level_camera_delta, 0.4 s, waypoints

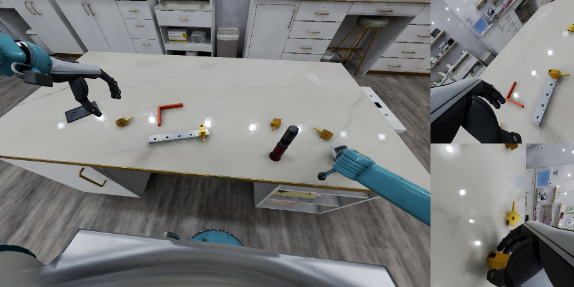R 515 516 273, 68 73 -7, 10 0 100, 37, tips 15 21 124, 21 73 125, 4 73 125. L -304 266 322, -1 100 0, -27 0 -96, 60, tips 15 -9 124, 21 -85 125, 4 -84 125. Base. Camera 538, 0 82 57, 100 0 0

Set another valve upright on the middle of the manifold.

R500500500500500500487t500507500i500495500m500493500 L500500500500500500501t500500500i500500500m500500500
